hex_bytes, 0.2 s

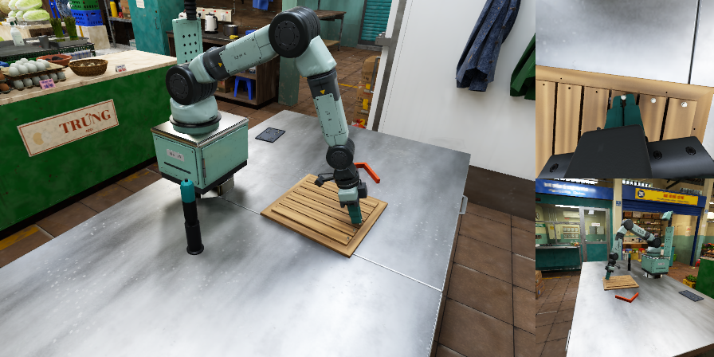R 282 603 749, 33 94 -9, -33 3 -94, 6. Camera 649, 1 53 85, 100 -2 0

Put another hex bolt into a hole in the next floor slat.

7FA7FF812800800800FFD
